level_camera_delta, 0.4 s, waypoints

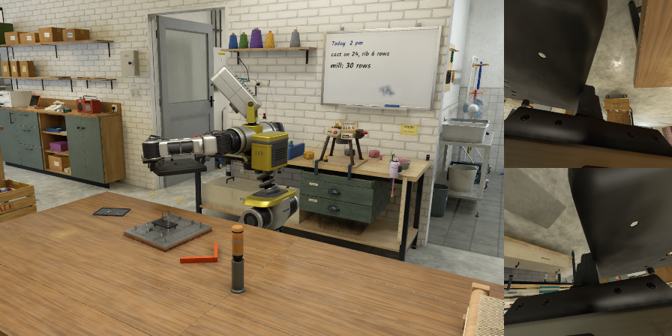R -286 523 2257, -28 81 51, -89 -2 -45, 0. L -542 522 2128, -24 81 53, -90 2 -44, 0. Base. Camera 666, 0 24 97, 100 0 0

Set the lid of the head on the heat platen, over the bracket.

R496497498499499503500 L515498514502505498501 B495500507
